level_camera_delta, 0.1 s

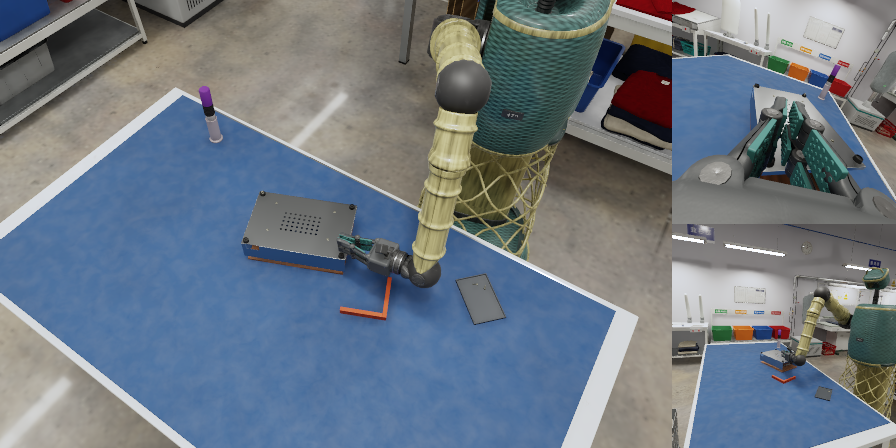R 16 1206 816, -88 12 46, 47 -2 89, 6. Base. Camera 2132, -1 81 59, 100 1 0

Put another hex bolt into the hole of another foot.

R499508499500499500494
